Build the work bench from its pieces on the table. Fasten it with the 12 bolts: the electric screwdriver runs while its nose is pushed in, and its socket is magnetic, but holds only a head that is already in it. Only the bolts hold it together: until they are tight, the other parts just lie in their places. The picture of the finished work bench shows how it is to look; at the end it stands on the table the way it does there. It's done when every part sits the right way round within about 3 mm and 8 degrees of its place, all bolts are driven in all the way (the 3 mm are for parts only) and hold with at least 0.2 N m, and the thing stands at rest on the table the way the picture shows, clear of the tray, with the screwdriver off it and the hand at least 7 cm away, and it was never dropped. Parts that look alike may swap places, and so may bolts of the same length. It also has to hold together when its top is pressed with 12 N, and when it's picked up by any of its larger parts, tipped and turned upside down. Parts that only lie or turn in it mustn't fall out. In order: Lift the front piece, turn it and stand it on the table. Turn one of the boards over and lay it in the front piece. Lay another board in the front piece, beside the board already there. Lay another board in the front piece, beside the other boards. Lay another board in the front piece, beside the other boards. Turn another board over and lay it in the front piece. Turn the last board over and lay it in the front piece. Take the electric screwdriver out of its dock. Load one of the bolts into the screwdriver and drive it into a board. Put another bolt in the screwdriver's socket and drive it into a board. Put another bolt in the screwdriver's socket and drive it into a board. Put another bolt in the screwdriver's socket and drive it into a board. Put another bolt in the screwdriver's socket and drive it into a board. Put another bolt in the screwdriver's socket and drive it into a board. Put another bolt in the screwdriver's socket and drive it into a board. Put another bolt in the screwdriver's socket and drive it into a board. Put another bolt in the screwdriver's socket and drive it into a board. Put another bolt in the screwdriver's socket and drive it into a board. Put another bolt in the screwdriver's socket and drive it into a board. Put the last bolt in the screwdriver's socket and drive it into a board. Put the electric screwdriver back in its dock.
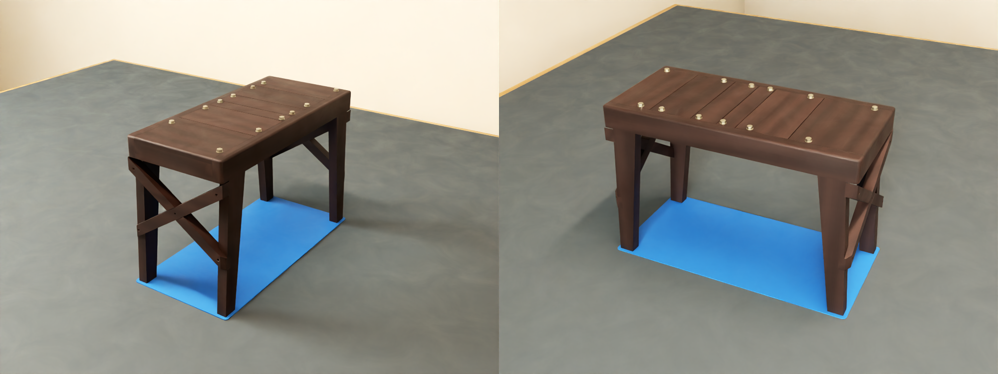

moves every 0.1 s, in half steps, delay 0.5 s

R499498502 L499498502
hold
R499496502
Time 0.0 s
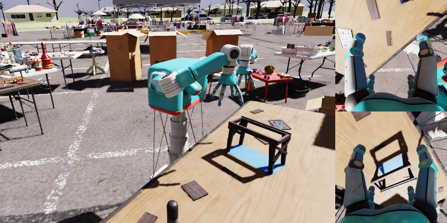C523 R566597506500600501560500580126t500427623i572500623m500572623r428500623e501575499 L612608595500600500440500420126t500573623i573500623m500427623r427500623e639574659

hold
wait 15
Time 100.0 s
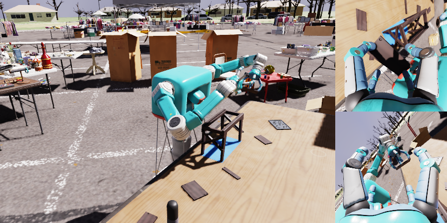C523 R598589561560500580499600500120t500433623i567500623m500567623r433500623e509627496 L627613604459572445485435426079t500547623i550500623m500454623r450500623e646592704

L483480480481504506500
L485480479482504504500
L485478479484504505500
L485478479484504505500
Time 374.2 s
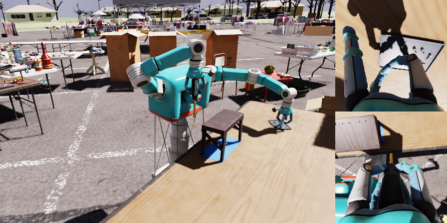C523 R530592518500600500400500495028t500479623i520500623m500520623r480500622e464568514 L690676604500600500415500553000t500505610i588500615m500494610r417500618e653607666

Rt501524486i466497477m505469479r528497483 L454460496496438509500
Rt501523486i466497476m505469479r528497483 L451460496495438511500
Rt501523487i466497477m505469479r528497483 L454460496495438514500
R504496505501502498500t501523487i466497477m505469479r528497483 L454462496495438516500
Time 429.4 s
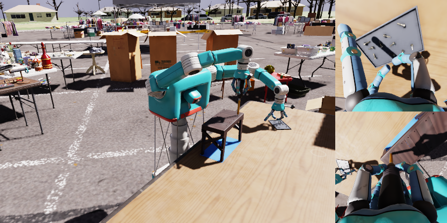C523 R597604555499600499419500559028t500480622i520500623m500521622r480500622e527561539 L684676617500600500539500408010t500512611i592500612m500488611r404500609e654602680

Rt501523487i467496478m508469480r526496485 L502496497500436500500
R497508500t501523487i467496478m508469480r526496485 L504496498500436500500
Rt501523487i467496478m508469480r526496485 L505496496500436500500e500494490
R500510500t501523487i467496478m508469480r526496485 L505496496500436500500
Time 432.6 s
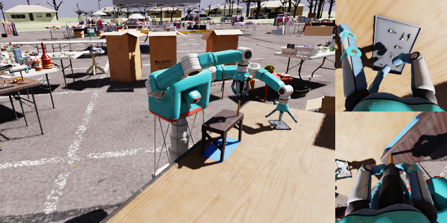C523 R597606555500600499419501558028t500480622i520500623m500521622r480500622e527562538 L690676614500600500554500584010t500512611i592500612m500488611r404500609e654602674

Rt501523487i467496479m508469480r526496485
Rt501523487i467496479m508469480r526496485
Rt501523487i467496479m508469480r526496485
Rt501523487i467496479m508469480r526496485
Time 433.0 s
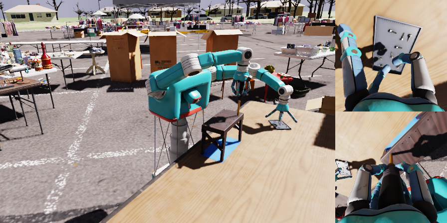C523 R597606555500600499419501558028t500480622i520500623m500521622r480500622e527562538 L690676614500600500554500584010t500512611i592500612m500488611r404500609e654602674

Rt501523487i467496479m508469480r526496485
Rt501523487i467496478m508469480r526496485
R499506502t501523487i467496478m508469480r526496485
Rt501523487i468496480m508469480r526496485
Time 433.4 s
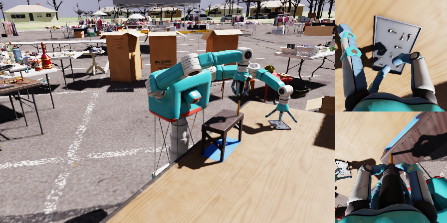C523 R597606555500600499419501558028t500480622i520500623m500521622r480500622e527562538 L690676614500600500554500584010t500512611i592500612m500488611r404500609e654602674

Rt501523487i468496480m508469480r526496485
Rt501523487i467496479m508469480r526496485
Rt501523487i467496479m508469480r526496485
Rt501523487i467496479m508469480r526496485
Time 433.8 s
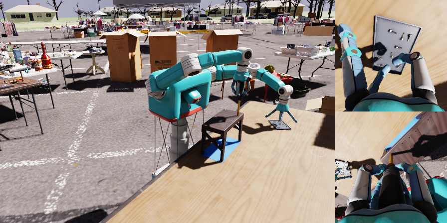C523 R597607555500600499419501558028t500480622i520500623m500521622r480500622e527562538 L690676614500600500554500584010t500512611i592500612m500488611r404500609e654602674

R499502502t501523487i468496479m508469480r526496485
R499496502t501523487i468496479m508469480r526496485
R499490502t501523487i467496479m508469480r526496485
R499486502t501523487i467496479m508469480r526496485
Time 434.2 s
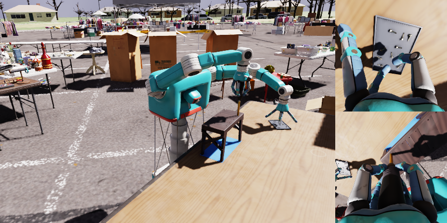C523 R597607555500600499419501558028t500480622i520500623m500521622r480500622e527562538 L690676614500600500554500584010t500512611i592500612m500488611r404500609e654602674

R497482500t501523487i467496478m508469480r526496485
R496476502t501524486i466496476m508469479r526496484
R498476503t501523487i466496477m508469480r526496485
R499480502t501523486i466496477m508469479r526496484
R499484502t501523487i467496478m508469480r526496485
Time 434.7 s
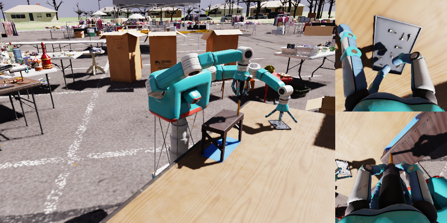C523 R597606555499600499419500559028t500480623i520500623m500521622r480500622e527562539 L690676614500600500554500584010t500512611i592500612m500488611r404500609e654602674

R499488502t501523486i466496477m508469479r526496484
R499492502t501523486i466496477m508469479r526496484
Rt501523486i466496477m508469479r526496484
Rt501523487i466496478m508469480r526496485
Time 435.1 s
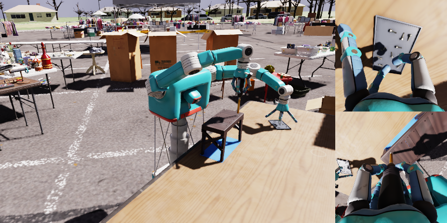C523 R597602555499600499419500558028t500480622i520500623m500521622r480500622e527560540 L690676614500600500554500584010t500512611i592500612m500488611r404500609e654602674

Rt501523487i466496478m508469480r526496485
Rt501523486i466496477m508469479r526496484
Rt501523486i466496477m508469479r526496484
Rt501523486i466496477m508469479r526496484
Rt501523487i466496478m508469480r526496485
Rt501523487i466496478m508469480r526496485
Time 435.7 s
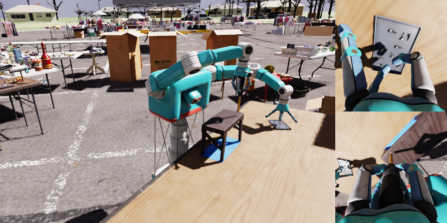C523 R597601555499600499419500558028t500480622i520500623m500521622r480500622e527560540 L690676614500600500554500584010t500512611i592500612m500488611r404500609e654602674

Rt501523486i466496477m508469479r526496484
Rt501523486i466496477m508469479r526496484
Rt501523486i466496477m508469479r526496484
Rt501523487i466496478m508469480r526496485
Rt501523487i466496478m508469480r526496485
Rt501523486i466496477m508469479r526496484
Rt501523486i466496477m508469479r526496484
Rt501523486i466496477m508469479r526496484
Rt501523487i466496478m508469480r526496485
Rt501523487i466496478m508469480r526496485
Rt501523486i466496477m508469479r526496484
Rt501523486i466496477m508469480r526496485
Rt501523486i466496477m508469479r526496484
Rt501523486i466496477m508469479r526496484
Rt501523486i466496477m508469479r526496484
Rt501523487i466496478m508469480r526496485
Rt501523487i466496478m508469480r526496485
Rt501523486i466496477m508469479r526496484
Rt501523487i466496477m508469480r526496485
Rt501523486i466496477m508469479r526496484
Rt501523486i466496477m508469479r526496484
Rt501523486i466496477m508469479r526496484
Rt501523487i466496478m508469480r526496485
Rt501523487i466496478m508469480r526496485
Rt501523487i466496477m508469480r526496485
Rt501523487i466496477m508469480r526496485
Rt501523486i466496477m508469480r526496484
Rt501523486i466496477m508469479r526496484
Rt501523486i466496477m508469479r526496484
Rt501523487i466496478m508469480r526496485
Rt501523487i466496477m508469480r526496485
Rt501523487i466496477m508469480r526496485
Rt501523487i466496477m508469480r526496485 L499504502504500498500
Rt501523486i466496477m508469480r526496484 L499512502509500494500
Rt501523486i466496477m508469480r526496484 L500524500514500491500
Rt501523486i466496477m508469480r526496484 L500532500515500489500
Rt501523487i466496477m508469480r526496485 L500532500510500493500
Rt501523487i466496477m508469480r526496485 L499524502505500496500
Rt501523486i466496477m508469480r526496484 L498516503
Rt501523486i466496477m508469480r526496484 L499508502501500498500t500496500i504500496m500504500
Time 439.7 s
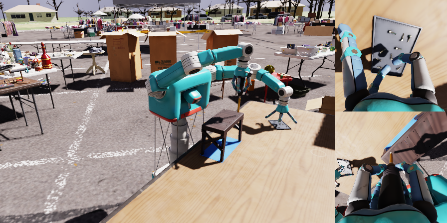C523 R597601555499600499419500558028t500480622i520500623m500521622r480500622e527560540 L690680614503600506554493584010t500512611i592500612m500488611r404500609e654603671

Rt501523486i466496477m508469480r526496484 L499502502t500495500m500504501
Rt501523487i466496477m508469480r526496485 Lt500495500
Rt501523487i466496477m508469480r526496485 Lt500495500m500503502
R499494502t501523487i466496477m508469480r526496485 Lt500495500m500503502
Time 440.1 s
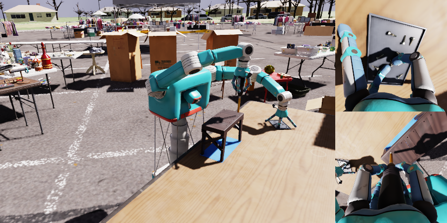C523 R597601555499600499419500558028t500480622i520500623m500521622r480500622e527560540 L690686614507599512553487583010t500512611i592500612m500489610r404500609e654606667

Rt501523486i466496477m508469480r526496484 Lt500499500m500499501
Rt501523486i466496477m508469480r526496484 Lt500498498i503500497m500502498r502500501
Rt501523486i466496477m508469480r526496484 Lt500498497i501500500m500503497r504500504
Rt501523487i466496477m508469480r526496485 Lt500497498i499500501m500504498r505500504
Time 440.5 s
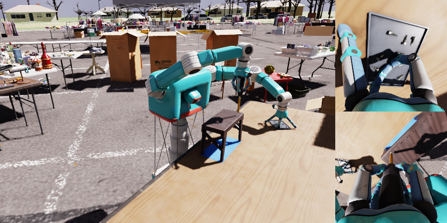C523 R597601555499600499419500558028t500480622i520500623m500521622r480500622e527560540 L690686614507599512553486583000t500507611i592500612m500494610r404500609e653606667

Rt501523487i466496477m508469480r526496485 L499496504i498500502r505500504
Rt501523486i466496477m508469480r526496484 L500492503499500502500r505500504
Rt501523486i466496477m508469480r526496484 L501488498492500504500i497500502m500505497r505500504
Rt501523486i466496477m508469480r526496484 L502484494487500508500r506500504
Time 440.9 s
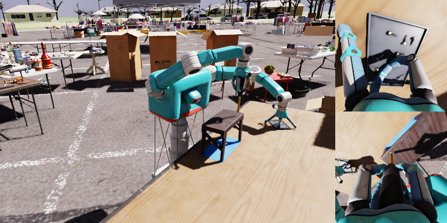C523 R597601555499600499419500558028t500480622i520500623m500521622r480500622e527560540 L690686614507599512553486583000t500505611i592500612m500494610r406500610e653606667

Rt501523487i466496477m508469480r526496485 L504492495485500511500i498500501r504500502
Rt501523487i466496477m508469480r526496485 L504500495486500509500i497500502r502500501
Rt501523486i466496477m508469480r526496484 L501504498491500506500i496500503r502500501
Rt501523486i466496477m508469480r526496484 L500504500t500498499i497500502m500504497
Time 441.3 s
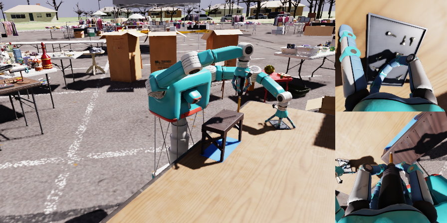C523 R597601555499600499419500558028t500480622i520500623m500521622r480500622e527560540 L691685614506599510553489584000t500505611i590500614m500494611r411500614e654606668

Rt501523486i466496477m508469480r526496484 Lt500499500i500500499m500501499r501500500
Rt501523487i466496477m508469480r526496485 Lt500501500i502500498m500499500r499500500
Rt501523487i466496477m508469480r526496485 Lt500503500m500498500r499500500
Rt501523486i466496477m508469480r526496484 Lt500504500i502500499m500496500
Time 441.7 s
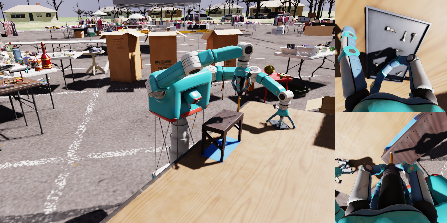C523 R597601555499600499419500558028t500480622i520500623m500521622r480500622e527560540 L691685613500600500554500584000t500505611i587500616m500494611r415500617e654607670

Rt501523486i466496477m508469480r526496484 Lt500505500m500496500r500500499
Rt501523486i466496477m508469480r526496484 L499498502t500503500r499500499
Rt501523487i466496477m508469480r526496485
Rt501523487i466496477m508469480r526496485 Lr501500501
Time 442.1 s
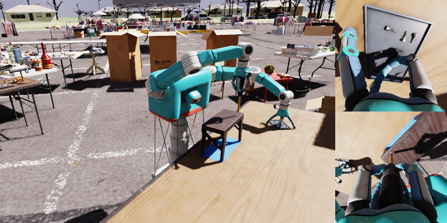C523 R597601555499600499419500558028t500480622i520500623m500521622r480500622e527560540 L691685612500600500554500584000t500506611i587500615m500493611r414500617e654608670

Rt501523486i466496477m508469480r526496484 Lr502500501
Rt501523486i466496477m508469480r526496484
Rt501523486i466496477m508469480r526496484 Lr503500501
Rt501523487i466496477m508469480r526496485
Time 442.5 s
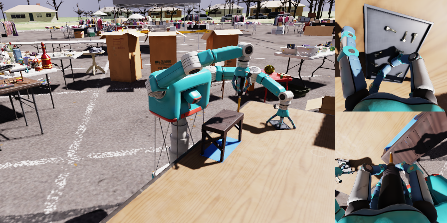C523 R597601555499600499419500558028t500480622i520500623m500521622r480500622e527560540 L691686613500600500554500584007t500510611i588500615m500489611r414500616e654608670

Rt501523487i466496477m508469480r526496485 Lr503500502
Rt501523486i466496477m508469480r526496484 Lr503500502
Rt501523486i466496477m508469480r526496484 Lr502500502
Rt501523486i466496477m508469480r526496484 L499500502r503500502
Rt501523487i466496477m508469480r526496485 L499502502
Rt501523487i466496477m508469480r526496485 L498504503
Rt501523486i466496477m508469480r526496484 L498508503t500499500i505500497r497500498
Rt501523486i466496477m508469480r526496484 Lt500495500i508500494m500505500r490500493
Rt501523486i466496477m508469480r526496484 Lr490500493
Rt501523486i466496477m508469480r526496484 Lt500496501r492500494
Rt501523487i466496477m508469480r526496485 Lt500500501m500499501
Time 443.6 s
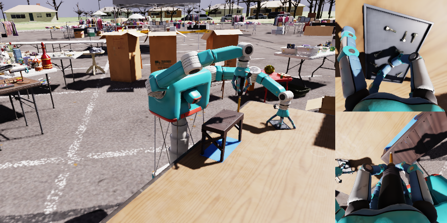C523 R597600555499600499419500558028t500480622i520500623m500521622r480500622e527560540 L691686612500600500554500584007t500510611i588500615m500489611r415500616e654608670

Rt501523487i466496477m508469480r526496485 Lt500499499m500502498r499500499
Rt501523486i466496477m508469480r526496484 L497506500t500498498i498500502m500504497r502500502
Rt501523486i466496477m507469480r526496484 Li497500503r503500503
Rt501523486i466496477m507469480r526496484 Li496500503r504500503
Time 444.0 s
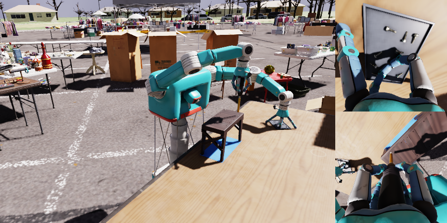C523 R597601555499600499419500558028t500480622i520500623m500521622r480500622e527560540 L691686613500600500554500584000t500505610i595500610m500493610r406500610e654608670

Rt501523486i466496477m507469480r526496484 Lm500504499
Rt501523487i466496477m507469480r526496485 Li498500502r503500502
Rt501523487i466496477m507469480r526496485 L498500503i496500503r504500503e500494497
Rt501523486i466496477m507469480r526496484 L498498503t500498500r505500504
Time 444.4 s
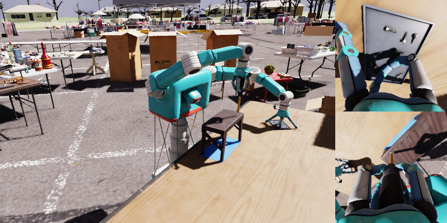C523 R597601555499600499419500558028t500480622i520500623m500521622r480500622e527560540 L691686612500600500554500584000t500505609i595500610m500493609r405500610e654608670

Rt501523486i466496477m507469480r526496484 L498494503i497500502
Rt501523486i466496477m507469480r526496484 L497490500t500498499i498500502
Rt501523486i466496477m507469480r526496484 L499484502t500497498i497500502m500505497r502500501
Rt501523487i466496477m507469480r526496485 L499480502t500496497m500506496r501500501
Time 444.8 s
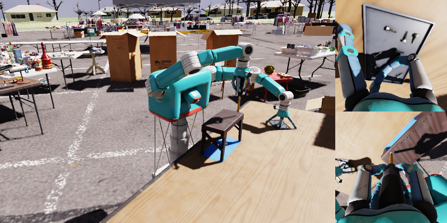C523 R597601555499600499419500558028t500480622i520500623m500521622r480500622e527560540 L691686612500600500554500584000t500505609i591500613m500494609r409500613e654608670

Rt501523487i466496477m507470480r526496485 L499478502i499500501r502500501
Rt501523486i466496477m507470480r526496484 L497482500t500495497i497500502m500507495r503500502
Rt501523486i466496477m507469480r526496484 L497488500t500495496m500508494r502500501
Rt501524486i466496477m507469480r526496484 Lt500494496i498500501m500509493r504500502
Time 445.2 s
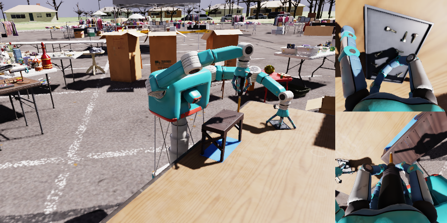C523 R597601555499600499419500558028t500480622i520500623m500521622r480500622e527560540 L691685613500600500554500584000t500505610i588500615m500494610r413500616e654606670

Rt501523486i466496477m507469480r526496484 Li497500501m500510493r504500503
Rt501523487i466496477m507469480r526496484 Li497500502r505500503
Rt501523487i466496477m507469480r526496484 Li495500503r504500502
Rt501523486i466496477m507469480r526496484 Lt500496497i495500503m500507495r501500500
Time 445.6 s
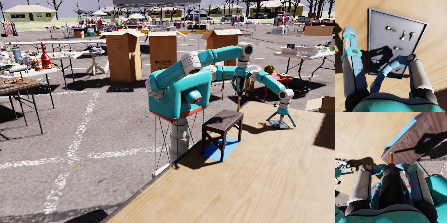C523 R597601555499600499419500558028t500480622i520500623m500521622r480500622e527560540 L691682613500600500554500584000t500505610i585500617m500494610r415500617e654605671

Rt501523486i466496477m507469480r526496484 Lt500498498i499500500m500504497r499500499
Rt501523486i466496477m507469480r526496484 Lr499500499
Rt501523486i466496477m507469480r526496484 Li501500499
Rt501523486i466496477m507469480r526496484 Lt500497498m500505497
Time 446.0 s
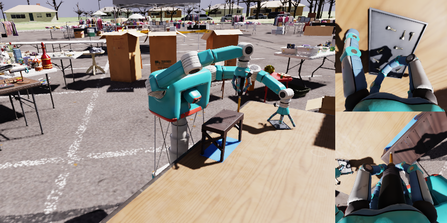C523 R597601555499600499419500558028t500480622i520500623m500521622r480500622e527560540 L691682613500600500554500584000t500504610i582500619m500494611r420500620e654605671

Rt501523486i466496477m507469480r526496484 Lm500504497
Rt501523487i466496477m507469480r526496485 Lt500498499
Rt501523487i466496477m507469480r526496485 Li501500499r499500500
R498492503502500497500t501523486i466496476m507469480r526496484 L500494500i502500499m500503498r498500499
R499488509505500494500t501523486i466496477m507469480r526496484 L499488502i503500499r498500499
R498480516512500487500t501523486i466496477m507469480r526496484 L493478500500504500500i503500499r498500499
R498472523520500480500t501523486i466496477m507469480r526496484 L486470499498510499500
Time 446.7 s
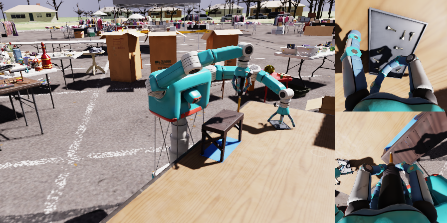C523 R597601555499600499419500558028t500480622i520500623m500521622r480500622e527560540 L691682613499600500554500584000t500504610i580500620m500495610r420500619e654605671

R497462528528500471500t501523486i466496476m507469480r526496484 L475462497498520499500
R499454536534500463500t501523486i466496476m507469480r526496484 L463454493499530502500i501500499r499500499
R499452542537500460500t501523487i466496477m507469480r526496484 L449446488498538503500
R503458544535500461500t501523487i466496477m507469480r526496484 L439444485494546505500
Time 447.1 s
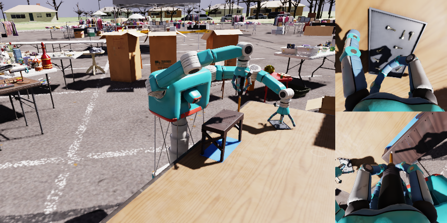C523 R597600556503600502419501558028t500480622i520500623m500521622r480500622e525560538 L691680613499600500554500584000t500504610i583500618m500495610r418500619e654604671

R508470543532500466500t501523486i466496477m507469480r526496484 L435444485491552506500
R513486539526500474500t501523486i466496477m507469480r526496484 L432446485488554506500
R519502536516500485500t501523486i466496477m507469480r526496484e499514492 L432444485484554508500m500503498
R524516535509500491500t501523486i466496477m507469480r526496484 L432446488480554510500
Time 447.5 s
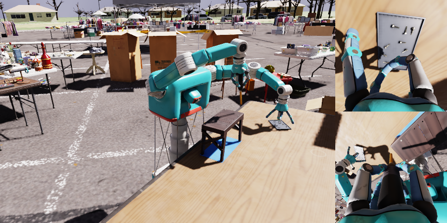C523 R598592563525594524420507559028t500480622i520500623m500521622r480500622e516561529 L685672611499600499568501573000t500504610i584500618m500495610r416500618e654598675

R524522532t501523487i467496478m507469480r526496485 L432446488476554512500
R522522524501500498500t501523487i467496478m507469480r526496485 L433446486472552514500
R515516516t501523487i466496477m507469480r526496484 L433448486468548514500
R509510511t501523487i466496477m507469480r526496485 L435452487463546513500
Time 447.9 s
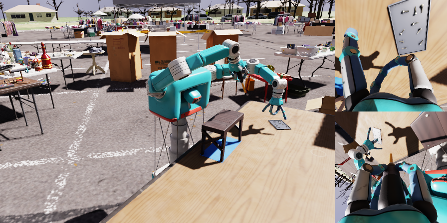C523 R600587572545578543422511561028t500480622i520500623m500521622r480500622e512565524 L670661607494600493591509541000t500504610i584500617m500495610r416500617e653593680

R504502508t501523486i466496477m507469480r526496484 L439452488461544513500
Rt501523486i467496477m507469480r526496484 L443454490458542514500
R497496500t501523487i467496478m507469480r526496485 L443454490456538513500
Rt501523487i467496478m507469480r526496485 L445454490453536513500e495508531
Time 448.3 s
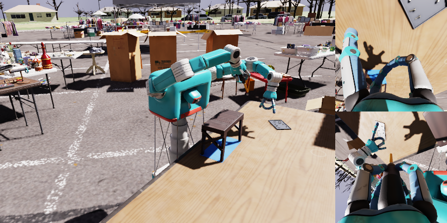C523 R606592578547576545422511562028t500480622i520500623m500521622r480500622e516567526 L656649603480596479598521500000t500504610i585500617m500495610r416500617e653592687

Rt501523487i466496477m508469480r526496485 L450458491449532512500
Rt501523487i466496477m508469480r526496485 L451462492449528512500
Rt501523486i466496477m508469480r526496484 L458464494453524510500
Rt501523486i467496477m508469480r526496484 L465470494459518509500
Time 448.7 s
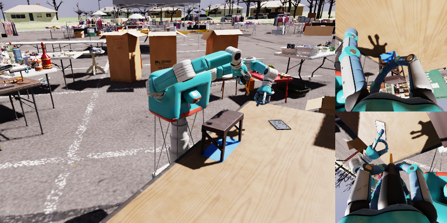C523 R607594579547576545422511562028t500480622i520500623m500521622r480500622e517567526 L642639600462584461590523462000t500504610i585500617m500495610r416500617e652593693

Rt501523487i467496478m508469480r526496485 L474480496470512508500
Rt501523487i466496478m508469480r526496485 L481486499479508505500
Rt501523487i466497477m508469480r526496485 L488490499488506503500
Rt501523487i466497477m508469480r526496485
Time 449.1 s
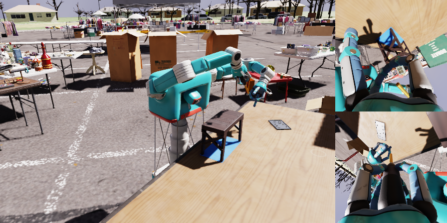C523 R607594579547576545422511562028t500480622i520500623m500521622r480500622e517567526 L631630597445562445576511436000t500504610i585500617m500495610r416500617e651597699

Rt501523486i466497477m508469480r526496484 L499496502
Rt501523486i467496477m508469480r526496484
Rt501523487i467497478m508469480r526496485
Rt501523487i466497477m508469480r526496485
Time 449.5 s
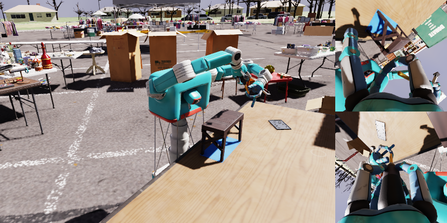C523 R607594579547576545422511562028t500480622i520500623m500521622r480500622e517567526 L626627596437547438570500429000t500504610i585500617m500495610r416500617e651601701

Rt501523487i466497477m508469480r526496485
Rt501523487i466497477m508469480r526496485
Rt501523486i467497477m508469480r526496484
Rt501523486i467497477m508469480r526496484
Rt501523487i466497477m508469480r526496485
Rt501523487i466497477m508469480r526496485
Rt501523487i466497477m508469480r526496485
R499496502497496498500t501523486i466497477m508469480r526496484
R503504502490484490500t501523486i467497477m508469480r526496484
R505510504483474483500t501523487i467497477m508469480r526496485
R506512505480470480500t501523487i466497477m508469480r526496485
R506512505482472484500t501523487i466497477m508469480r526496485
